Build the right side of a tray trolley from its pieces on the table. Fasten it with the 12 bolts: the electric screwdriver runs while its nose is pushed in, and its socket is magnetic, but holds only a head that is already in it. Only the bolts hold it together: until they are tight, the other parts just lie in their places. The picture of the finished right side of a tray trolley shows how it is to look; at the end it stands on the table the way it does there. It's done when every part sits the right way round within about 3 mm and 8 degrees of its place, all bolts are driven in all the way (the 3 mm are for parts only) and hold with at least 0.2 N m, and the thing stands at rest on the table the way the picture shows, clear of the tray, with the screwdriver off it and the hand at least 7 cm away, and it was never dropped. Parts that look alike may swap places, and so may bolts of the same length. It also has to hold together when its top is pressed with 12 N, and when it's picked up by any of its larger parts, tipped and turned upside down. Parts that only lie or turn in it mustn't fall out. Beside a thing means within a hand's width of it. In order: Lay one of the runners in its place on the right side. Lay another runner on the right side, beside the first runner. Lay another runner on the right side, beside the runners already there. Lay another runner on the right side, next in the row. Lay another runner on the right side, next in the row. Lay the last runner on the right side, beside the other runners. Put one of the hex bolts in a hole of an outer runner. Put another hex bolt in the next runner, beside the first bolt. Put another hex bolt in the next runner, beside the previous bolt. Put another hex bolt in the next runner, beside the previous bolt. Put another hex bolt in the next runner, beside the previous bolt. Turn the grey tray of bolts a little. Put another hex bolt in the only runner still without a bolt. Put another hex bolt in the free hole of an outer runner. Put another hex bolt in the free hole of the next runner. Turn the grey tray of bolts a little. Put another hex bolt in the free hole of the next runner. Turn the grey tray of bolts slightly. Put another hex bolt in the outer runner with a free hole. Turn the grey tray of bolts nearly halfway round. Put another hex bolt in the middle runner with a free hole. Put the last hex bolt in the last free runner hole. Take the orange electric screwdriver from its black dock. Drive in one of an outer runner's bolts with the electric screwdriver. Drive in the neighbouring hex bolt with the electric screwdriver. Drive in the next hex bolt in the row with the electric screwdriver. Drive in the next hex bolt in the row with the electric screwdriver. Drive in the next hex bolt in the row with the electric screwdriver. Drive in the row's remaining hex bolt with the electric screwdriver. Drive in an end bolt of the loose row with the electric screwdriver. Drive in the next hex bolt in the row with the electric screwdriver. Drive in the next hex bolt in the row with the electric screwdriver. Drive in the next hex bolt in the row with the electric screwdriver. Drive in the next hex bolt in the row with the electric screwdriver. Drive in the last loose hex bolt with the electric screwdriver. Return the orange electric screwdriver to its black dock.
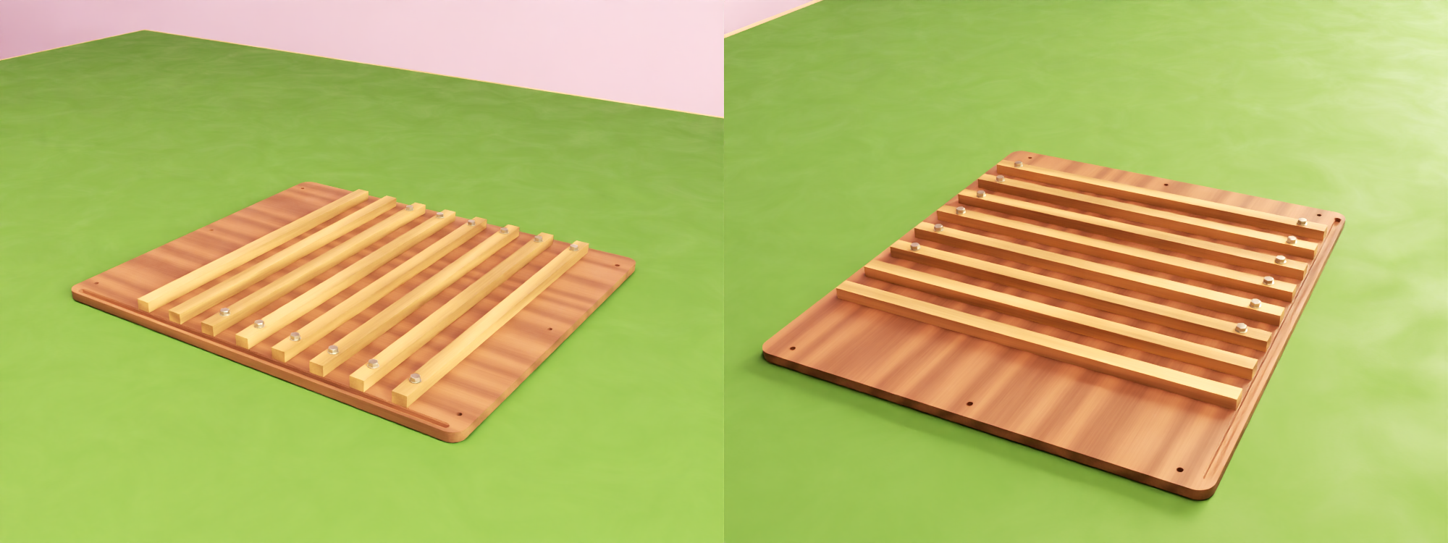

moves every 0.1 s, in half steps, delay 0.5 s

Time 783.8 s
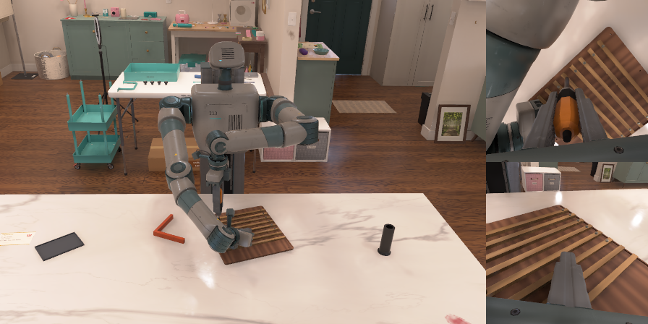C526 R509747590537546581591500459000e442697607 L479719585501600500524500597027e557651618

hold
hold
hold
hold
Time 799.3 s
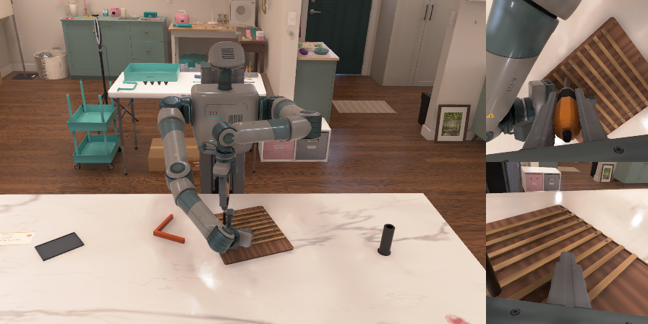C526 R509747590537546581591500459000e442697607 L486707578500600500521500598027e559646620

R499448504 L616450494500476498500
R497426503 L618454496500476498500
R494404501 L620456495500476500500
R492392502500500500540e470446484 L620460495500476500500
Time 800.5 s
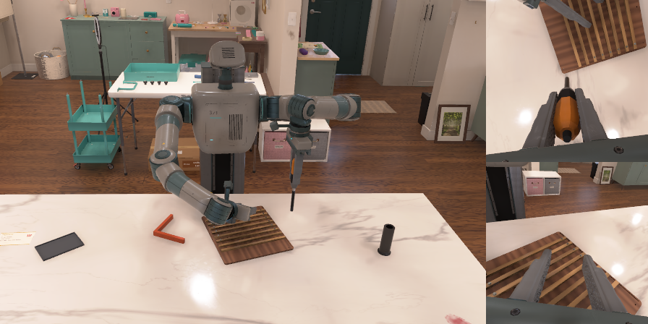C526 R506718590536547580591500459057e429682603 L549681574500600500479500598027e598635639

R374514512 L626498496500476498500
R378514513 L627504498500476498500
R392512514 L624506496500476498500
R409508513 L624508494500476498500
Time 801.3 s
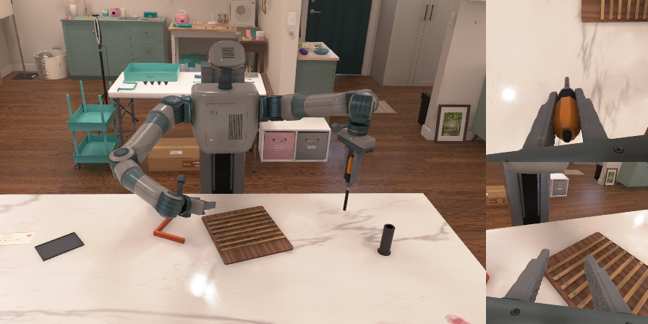C526 R465717593537547580591500458057e391683607 L595679572500600500451500587027e614634652

R497500503 L585528497500484498500
L563526498497486497500
L537520500
R498498502 L519516502500496498500
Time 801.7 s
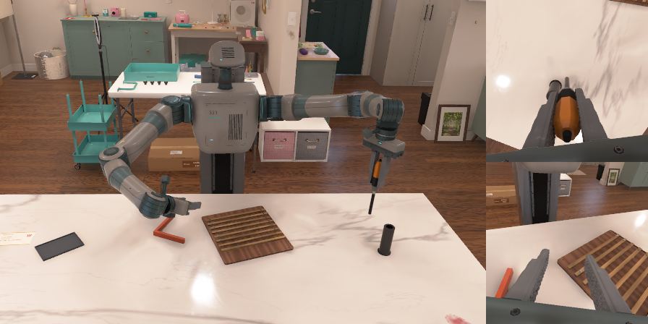C526 R454719594537547580591500459057e381685611 L618682571500600501438499579027e616637654

hold
hold
hold
hold
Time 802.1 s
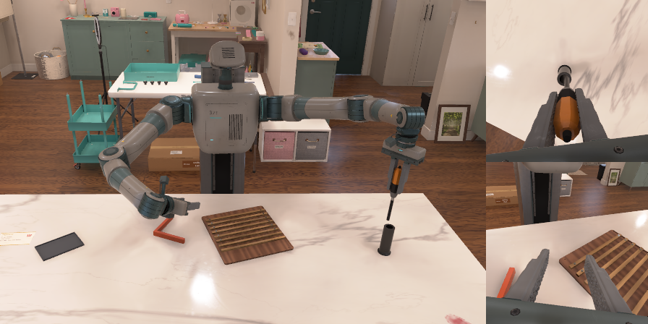C526 R453719594536547581591500459057e381685611 L633687570500600500430500572027e616640652

hold
hold
hold
hold
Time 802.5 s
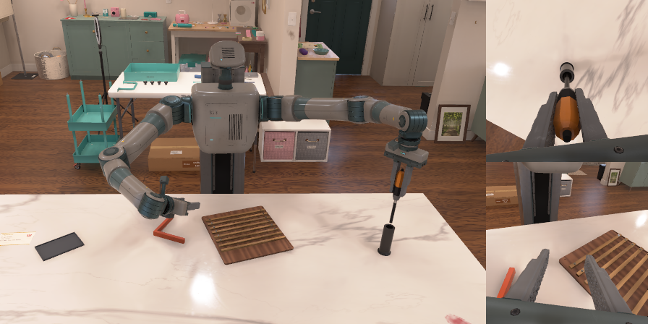C526 R453719594536547581591500459057e381685611 L635689570500600501430500571027e616641652

hold
L497498503
L497504503
L497516503
L497532503
L497546503
L497556503e509526502
L497562503
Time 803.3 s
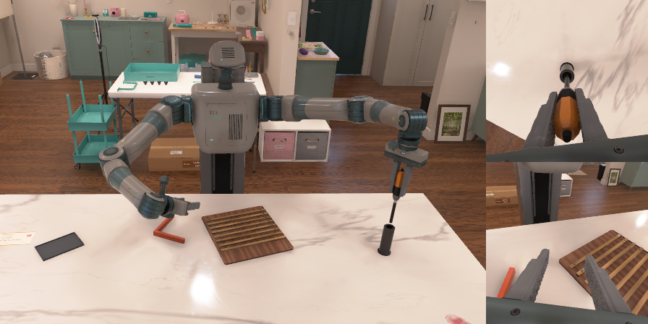C526 R453719594536547581591500459057e381685611 L635689570500600500430500571027e616641652

L497566503
L497566503
L497562503
L497554503
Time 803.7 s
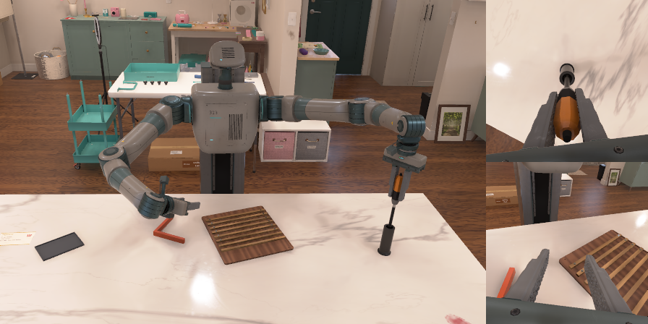C526 R453719594536547581591500459057e381685611 L635695570501600500430500571027e618644653

L497544503
L497534503
L499526504
L499520504
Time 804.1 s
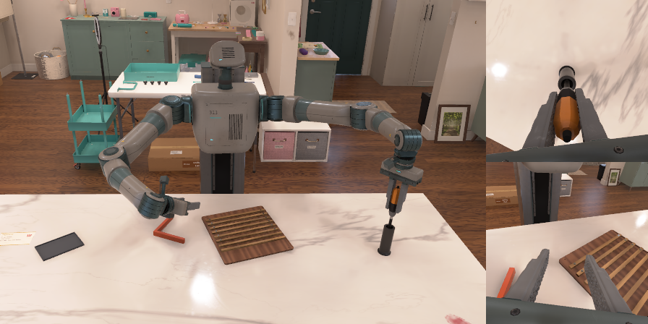C526 R453719594536547581591500459057e381685611 L635707570500600501430500571027e621650654

L498512502
L496504501
hold
hold
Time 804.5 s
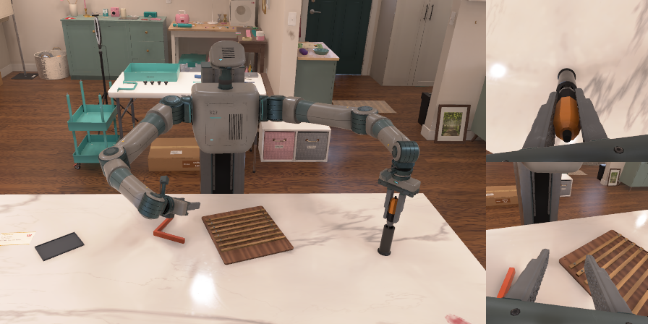C526 R453719594536547581591500459057e381685611 L635717570500600500430500571027e622654655

hold
hold
hold
hold
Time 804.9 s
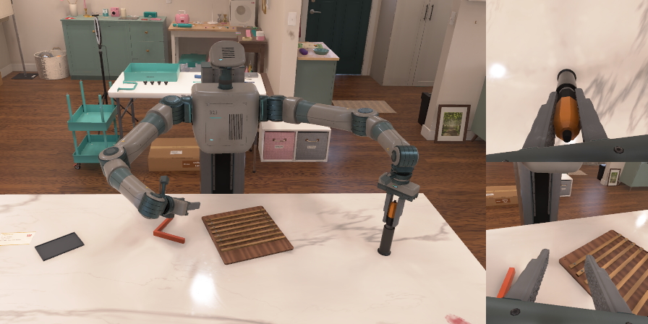C526 R453719594536547581591500459057e381685611 L635721570500600500430500571027e623656655

L497498503498500500529
hold
hold
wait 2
L498488502
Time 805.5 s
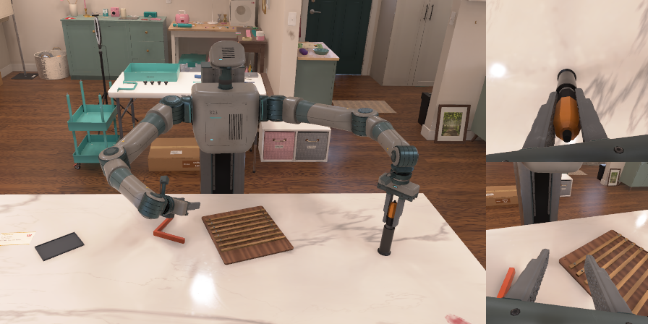C526 R453719594536547581591500459057e381685611 L635721570501600500430500571030e623656655

L498474502
L498450502
L498428502
L499412504
L501406504
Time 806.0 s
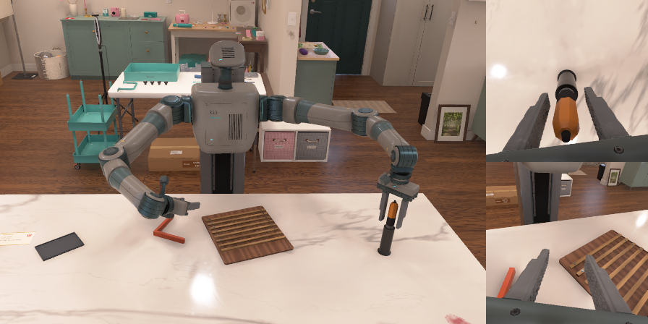C526 R453719594536547581591500459057e381685611 L635721570500600500430500571056e623656656

L501404506
L499406504
L497424505
L497446503
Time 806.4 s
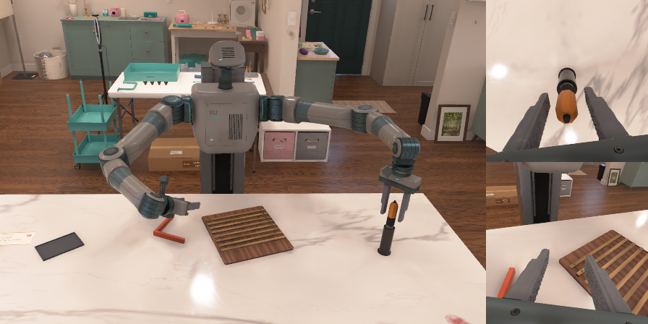C526 R453719594536547581591500459057e381685611 L635712570500600500430500571056e622653656

L497470503
hold
hold
hold
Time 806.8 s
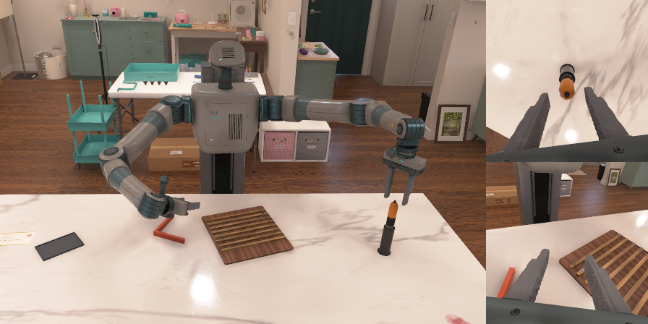C526 R453719594536547581591500459057e381685611 L635695571500600499430501571056e619645654

hold
hold
hold
hold
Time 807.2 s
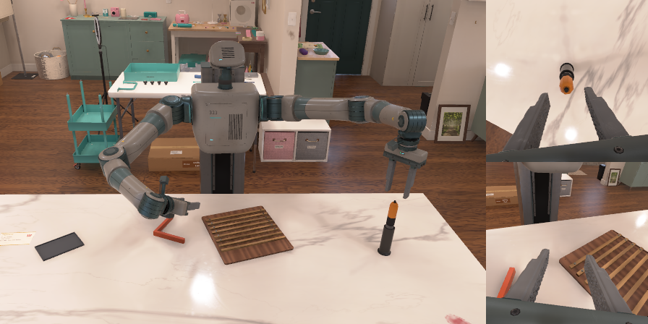C526 R453719594536547581591500459057e381685611 L635690571500600500430500571056e617642653

hold
hold
hold
hold
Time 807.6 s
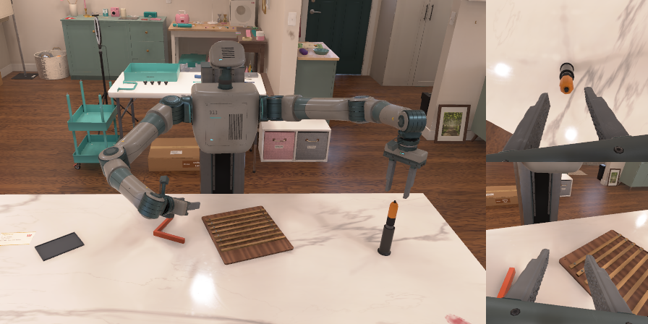C526 R453719594536547581591500459057e381685611 L635690571500600500430500571056e617642653

hold
hold
hold
hold
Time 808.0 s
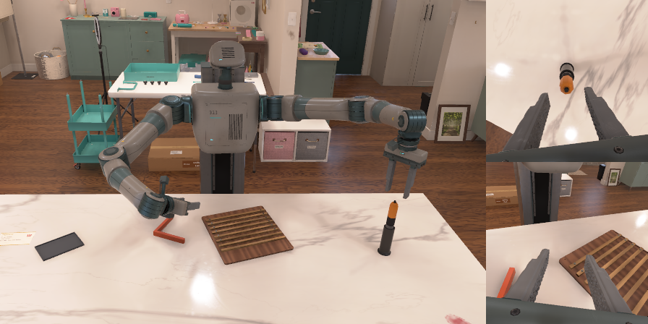C526 R453719594536547581591500459057e381685611 L635690571500600500430500571056e617642653

done
